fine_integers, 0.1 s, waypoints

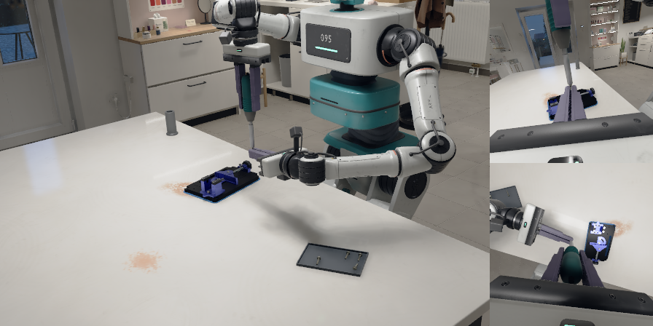R 452 45 290, 0 0 -100, 27 -96 0, 35. L 451 55 153, 0 -99 -13, -100 0 0, 2. Base. Camera 1173 1240 703, -46 -80 -38, -85 52 -6
45165,4507,29031,-31108,-4208,26,3523,45106,5469,15265,13110,-13060,11438,235,0,0,0

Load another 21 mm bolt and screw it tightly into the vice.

45208,4407,28466,-31153,-4257,54,2524,45168,5405,15654,13028,-12999,11511,23,-10,-2,-3
